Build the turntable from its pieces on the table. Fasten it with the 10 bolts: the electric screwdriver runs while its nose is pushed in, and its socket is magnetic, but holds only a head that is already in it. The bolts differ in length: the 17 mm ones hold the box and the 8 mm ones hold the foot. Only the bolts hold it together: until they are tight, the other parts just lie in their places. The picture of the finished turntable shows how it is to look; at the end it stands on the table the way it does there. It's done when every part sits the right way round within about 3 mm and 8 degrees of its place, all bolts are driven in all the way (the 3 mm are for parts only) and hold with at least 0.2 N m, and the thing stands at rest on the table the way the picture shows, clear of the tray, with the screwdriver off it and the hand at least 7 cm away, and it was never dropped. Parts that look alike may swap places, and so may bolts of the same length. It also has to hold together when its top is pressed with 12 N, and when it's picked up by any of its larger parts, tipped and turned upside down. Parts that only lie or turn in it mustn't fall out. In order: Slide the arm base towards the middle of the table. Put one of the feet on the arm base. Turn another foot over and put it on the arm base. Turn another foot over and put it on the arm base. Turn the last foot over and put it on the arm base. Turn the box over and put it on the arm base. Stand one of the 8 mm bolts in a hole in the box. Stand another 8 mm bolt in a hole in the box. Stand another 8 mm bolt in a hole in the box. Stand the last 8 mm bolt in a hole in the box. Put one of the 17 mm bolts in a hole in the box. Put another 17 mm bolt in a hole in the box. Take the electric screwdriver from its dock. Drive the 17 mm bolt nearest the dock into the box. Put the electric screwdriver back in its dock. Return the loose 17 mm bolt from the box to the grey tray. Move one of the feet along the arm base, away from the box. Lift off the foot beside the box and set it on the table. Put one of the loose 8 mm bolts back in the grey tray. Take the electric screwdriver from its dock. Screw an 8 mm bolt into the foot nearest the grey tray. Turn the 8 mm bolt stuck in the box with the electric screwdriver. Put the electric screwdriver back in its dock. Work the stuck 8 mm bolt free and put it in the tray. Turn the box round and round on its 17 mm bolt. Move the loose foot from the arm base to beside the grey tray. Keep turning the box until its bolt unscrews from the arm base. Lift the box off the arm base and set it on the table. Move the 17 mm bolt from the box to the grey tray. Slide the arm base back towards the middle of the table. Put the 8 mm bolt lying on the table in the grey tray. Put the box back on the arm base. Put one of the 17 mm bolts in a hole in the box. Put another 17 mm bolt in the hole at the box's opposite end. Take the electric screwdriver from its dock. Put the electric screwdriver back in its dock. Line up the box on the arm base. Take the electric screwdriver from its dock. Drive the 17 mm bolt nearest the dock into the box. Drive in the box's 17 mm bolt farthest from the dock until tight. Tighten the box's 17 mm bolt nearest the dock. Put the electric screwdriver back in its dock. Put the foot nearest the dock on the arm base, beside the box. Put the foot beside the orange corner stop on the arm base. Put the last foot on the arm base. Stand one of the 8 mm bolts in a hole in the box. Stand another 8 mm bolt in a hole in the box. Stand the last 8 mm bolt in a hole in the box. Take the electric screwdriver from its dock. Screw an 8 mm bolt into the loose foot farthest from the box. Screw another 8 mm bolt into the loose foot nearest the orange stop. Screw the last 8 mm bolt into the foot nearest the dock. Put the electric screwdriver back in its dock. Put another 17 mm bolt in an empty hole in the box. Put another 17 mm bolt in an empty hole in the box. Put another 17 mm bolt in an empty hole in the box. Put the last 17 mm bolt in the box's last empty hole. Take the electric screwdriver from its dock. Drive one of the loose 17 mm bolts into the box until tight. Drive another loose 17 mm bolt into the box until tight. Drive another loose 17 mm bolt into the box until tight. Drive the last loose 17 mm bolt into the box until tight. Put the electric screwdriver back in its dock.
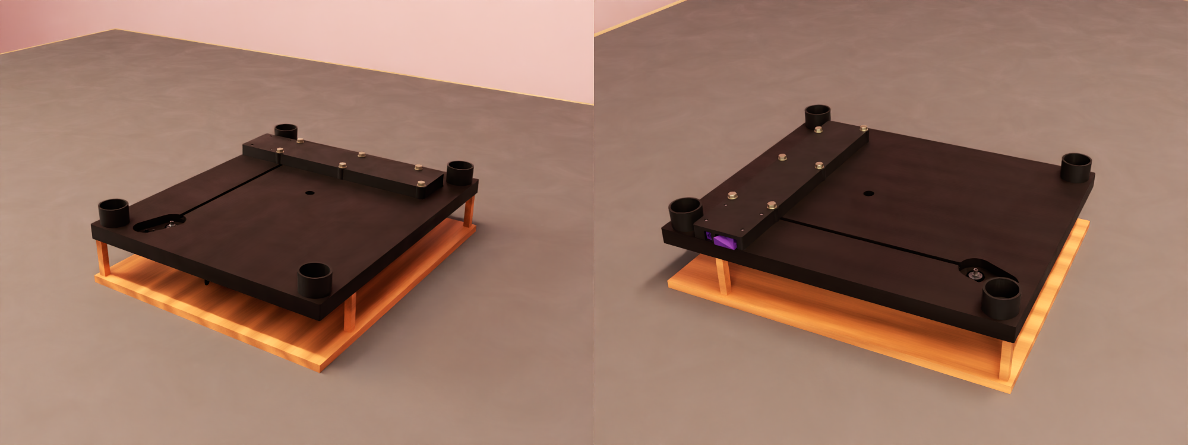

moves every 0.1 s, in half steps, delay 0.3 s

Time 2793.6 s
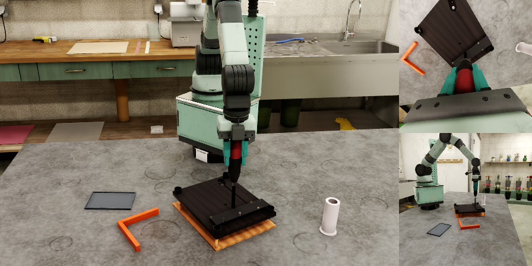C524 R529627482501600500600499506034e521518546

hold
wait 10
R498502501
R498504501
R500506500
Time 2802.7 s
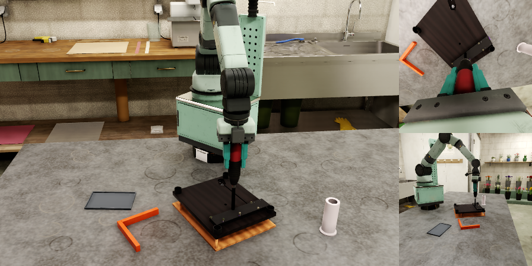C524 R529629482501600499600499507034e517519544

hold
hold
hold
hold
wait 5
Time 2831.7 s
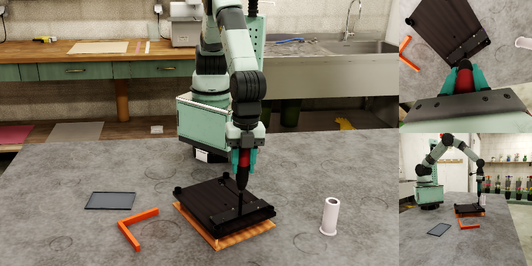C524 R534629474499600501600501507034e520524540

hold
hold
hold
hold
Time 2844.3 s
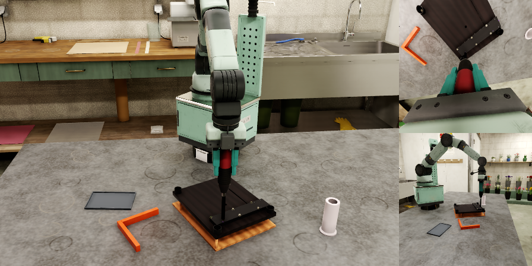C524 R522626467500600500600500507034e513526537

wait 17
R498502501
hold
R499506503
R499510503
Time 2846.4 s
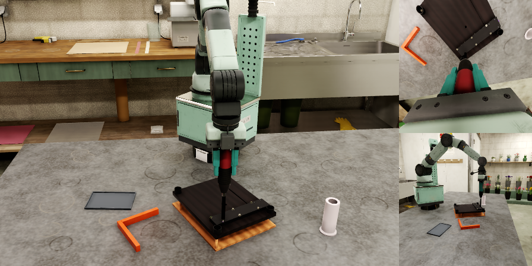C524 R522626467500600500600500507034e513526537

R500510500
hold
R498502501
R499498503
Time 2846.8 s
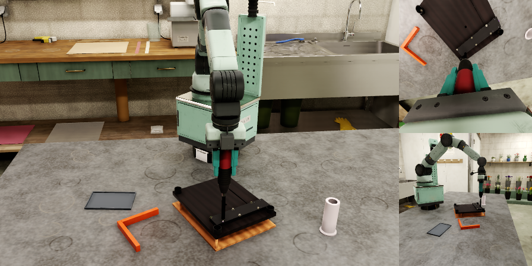C524 R522627467501600500600499507034e513526537

hold
hold
R500500500
hold
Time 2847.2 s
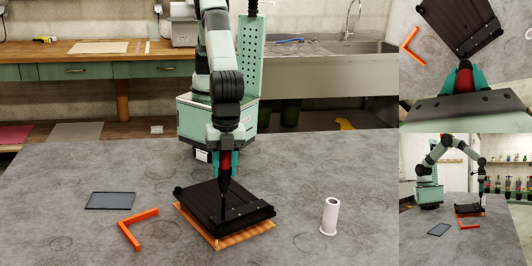C524 R522627467500600500600500507034e513526537

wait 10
R500502500
R499504498503500501500
hold
R500506500
hold
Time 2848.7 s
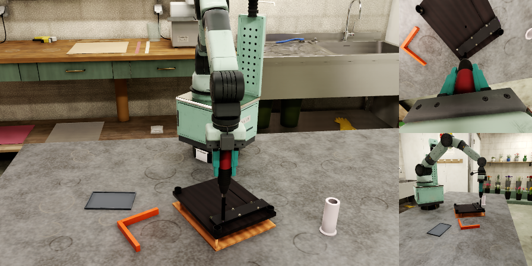C524 R522627467500600500600500507034e513527537

hold
hold
hold
R500506500
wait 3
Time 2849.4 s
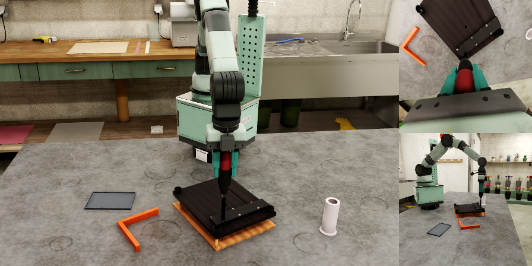C524 R522627467500600501600500507034e513527537

hold
hold
hold
hold
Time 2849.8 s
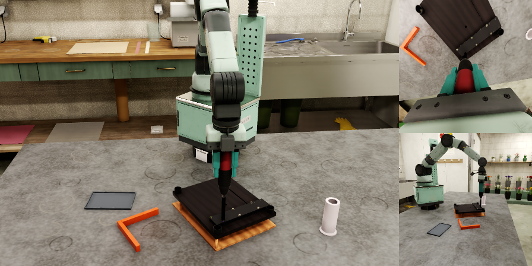C524 R522628467500600501600500507034e513527537

hold
R501506502
hold
hold
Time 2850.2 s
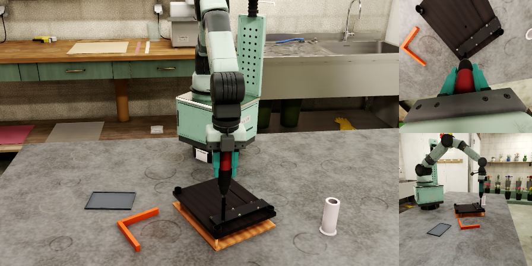C524 R522628467500600501600500507034e513527537

hold
hold
hold
R500506500
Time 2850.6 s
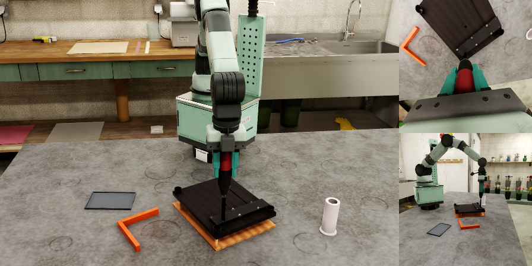C524 R522628467500600501600500507034e514527537

hold
hold
hold
hold
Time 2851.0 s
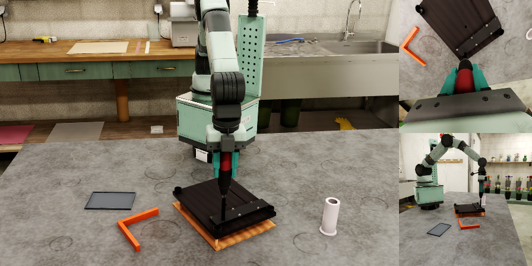C524 R522628467500600501600500507034e514527536

hold
R498506501
hold
hold
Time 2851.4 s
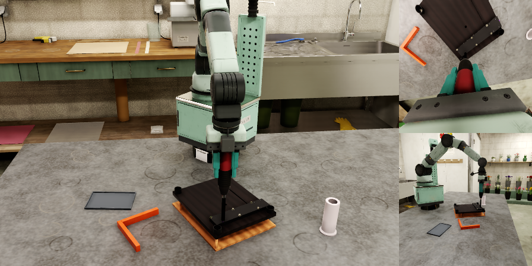C524 R522628467500600501600500507034e514527536

hold
hold
R501506502
hold
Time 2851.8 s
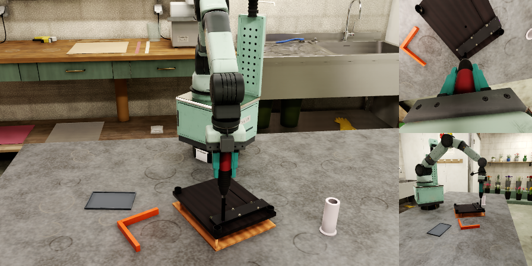C524 R522628467500600501600500507034e513527536

hold
R500504500502500499500
R500506500
hold
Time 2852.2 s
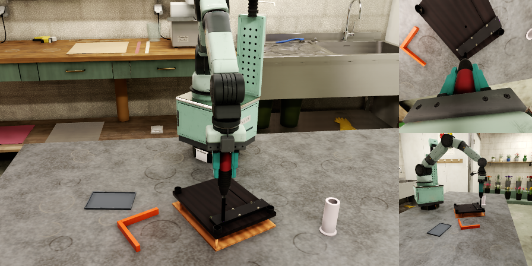C524 R522628467500600501600500507034e514527536

hold
hold
hold
hold
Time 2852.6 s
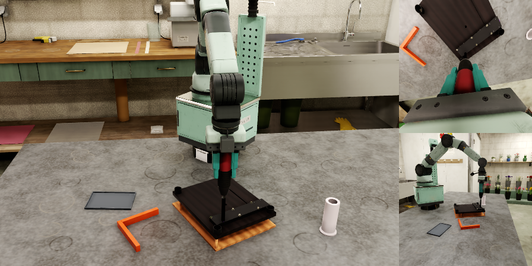C524 R522628467500600501600500507034e513528536

hold
R501506502
hold
hold
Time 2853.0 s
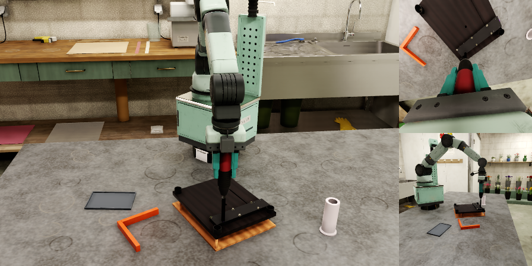C524 R522628467500600501600500507034e513528536

hold
hold
R501506502
hold
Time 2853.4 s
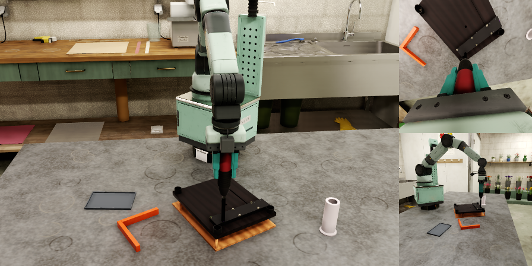C524 R522628467500600501600500507034e513528536

hold
hold
R500506500
hold
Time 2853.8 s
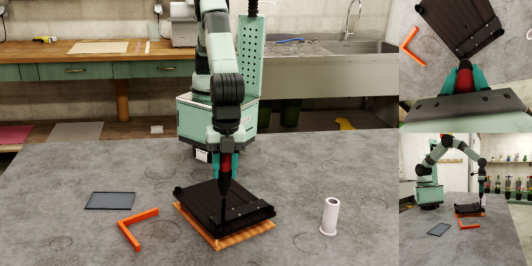C524 R522628467500600501600500507034e513528536

R501506502
R501506502
hold
hold
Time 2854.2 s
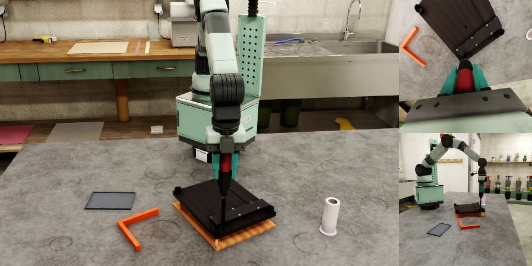C524 R522629467500600501600500507034e513528536

hold
hold
hold
hold
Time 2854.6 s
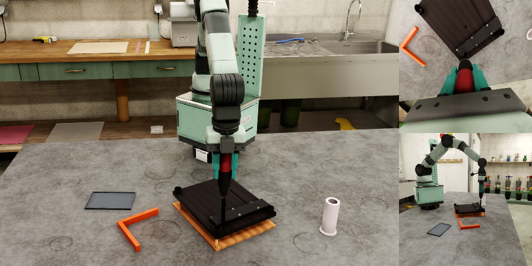C524 R522629467500600501600500507034e513528536

hold
hold
hold
hold
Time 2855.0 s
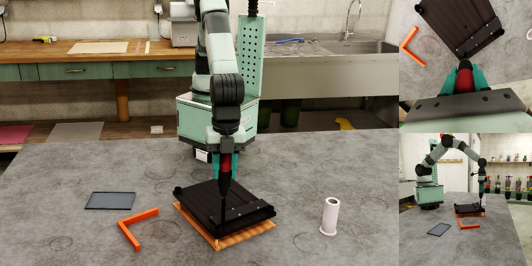C524 R522629467500600501600500507034e513528536

R501506502
hold
hold
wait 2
R501506502
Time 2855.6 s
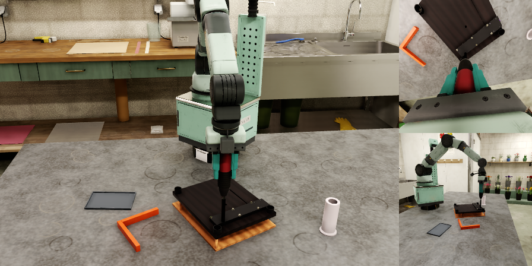C524 R522629467500600501600500507034e513528536

hold
hold
hold
hold
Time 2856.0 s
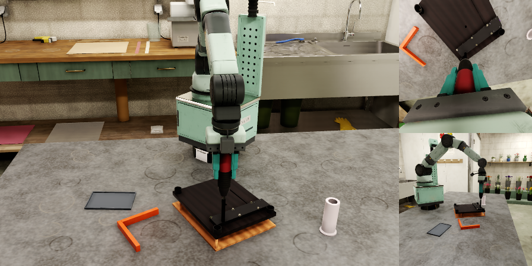C524 R522629467500600501600500507034e513528536

hold
hold
hold
hold
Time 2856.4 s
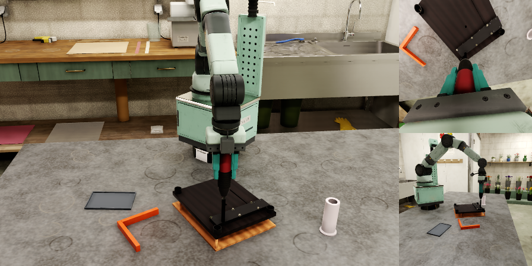C524 R522629467500600501600500507034e513528536

hold
hold
R500506500
hold
hold
R501506502
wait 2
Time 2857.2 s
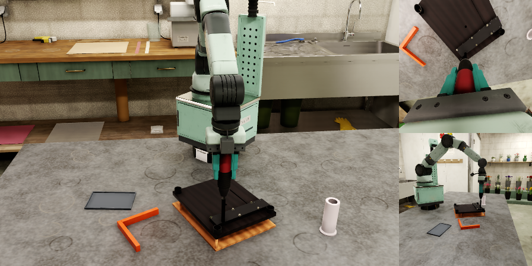C524 R522629467500600501600500507034e513528536

hold
hold
hold
hold
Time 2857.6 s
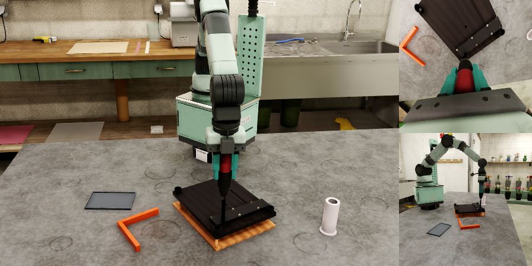C524 R522629467500600501600500508034e513528536

R501506502
hold
hold
hold
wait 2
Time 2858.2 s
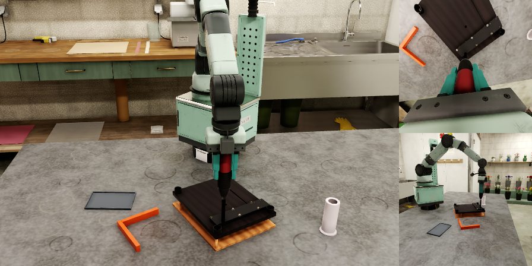C524 R522629467500600501600500507034e513528536

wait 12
R500506500500498500500
R499504498500496500500
R499492498
R499478498500498500500
R500478500
R501484497
hold
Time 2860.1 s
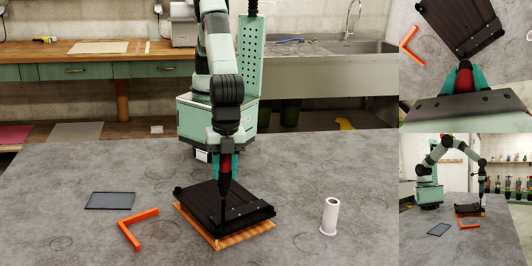C524 R522628467500600501600500509034e513527536

hold
hold
hold
hold
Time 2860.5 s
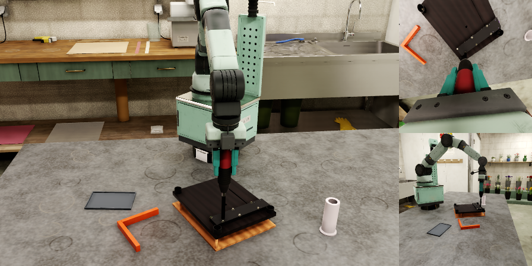C524 R522626467500600501600500509034e513527537

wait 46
R500490500
R501478502
R511466503
R527462503500502500500
R557466507500506500500
R583472508500508500500
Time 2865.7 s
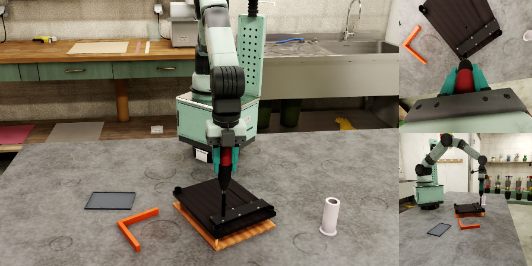C524 R522622467500600501600500509034e513525538

R598480511500510500500
R603484511500512500500
R601486512500512500500
R601486512500512500500
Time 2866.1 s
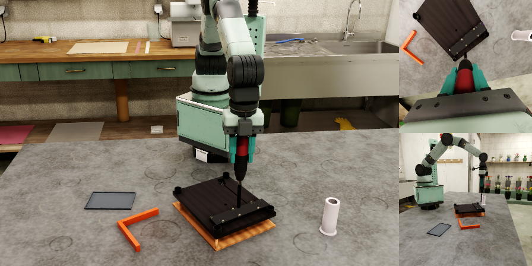C524 R537617469500600501600500504034e521523540

R602486514500514500500
R602486514500514500500
R600484515500514500500
R601482512499514498500
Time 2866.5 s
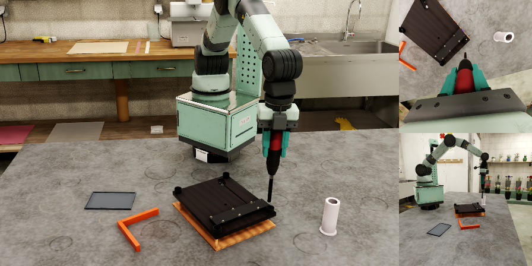C524 R561614472499600501600501493034e532524541

R598484511499512498500
R601486512500512500500
R592488513500510500500
R584492510500508500500
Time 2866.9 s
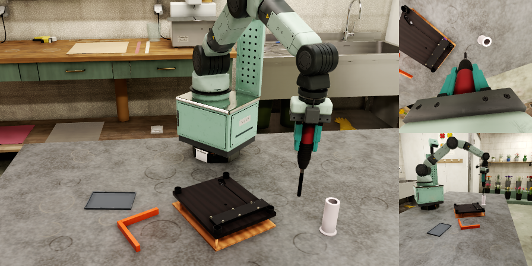C524 R579611474500600501599500484034e543527542

R564504508
R539518503500502500500
R518516504
R505506502
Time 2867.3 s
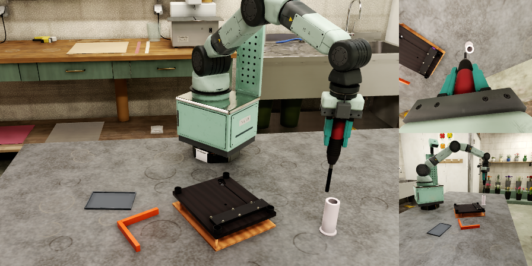C524 R596610476499600501598501479034e553533542

hold
R500498500
hold
hold
hold
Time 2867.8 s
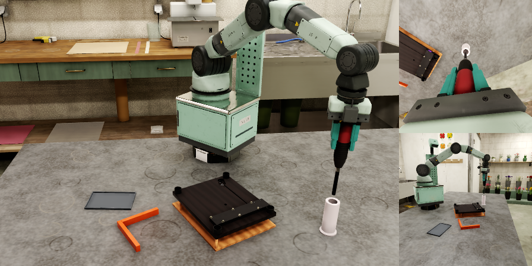C524 R598613476499600501598501478034e554534542

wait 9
R502516499500502500500
R503550498
R503578501
R501582502
R501578502
R502568499
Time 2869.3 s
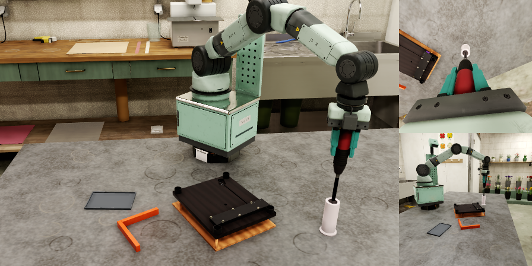C524 R599621476499600501597501478034e555538540

R502558499
R500552500
R498538501
R500522500
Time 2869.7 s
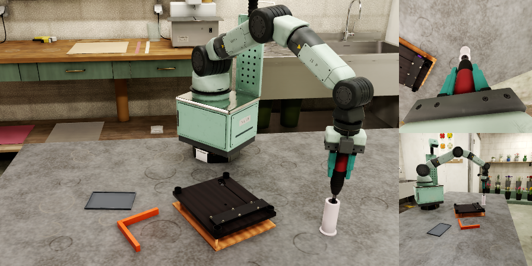C524 R599638476499600501597501478034e557544537

R500508500
hold
hold
hold
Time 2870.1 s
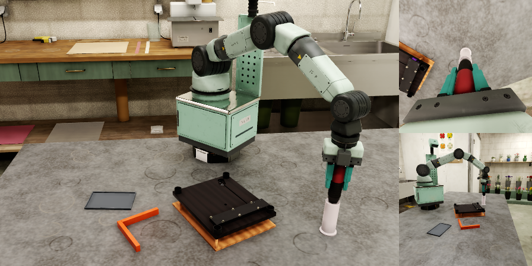C524 R599642476499600501597502478034e558547536

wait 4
R503500498499500498522
hold
hold
hold
R498502501
hold
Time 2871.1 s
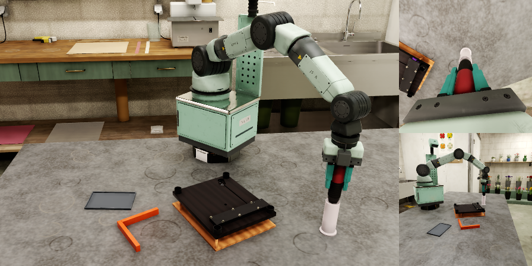C524 R599642476499600501597501478052e558547536

R500500500
R502490499
R500478500
R500456500
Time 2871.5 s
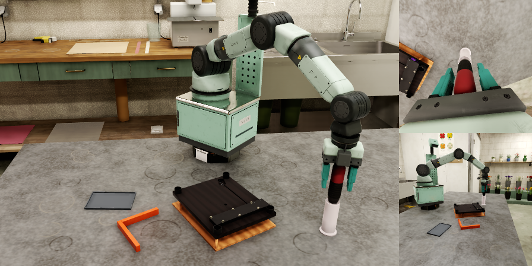C524 R599643476499600501597501478056e558547536

R500432500
R500414500
R500406500
R498418501
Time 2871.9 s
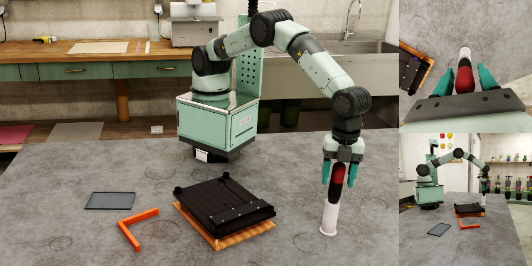C524 R599636476500600500597501478056e557543538

R500430500
R501456502
R503470501
R501486502
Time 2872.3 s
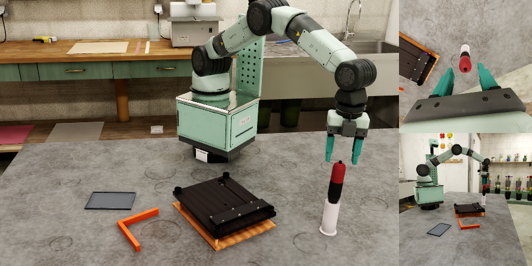C524 R599618476500600500597500478056e555536541

R500494500
hold
hold
hold
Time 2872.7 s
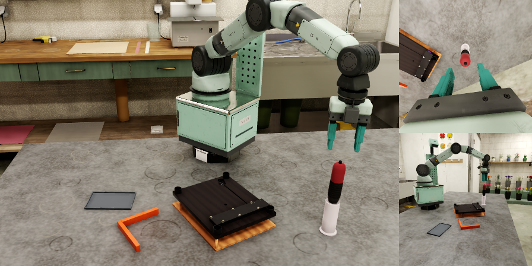C524 R599613476500600500597501478056e555535542

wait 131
R500492500
R498482501
R486476503500504500500
R470478508500508500484
R444498515500516500500
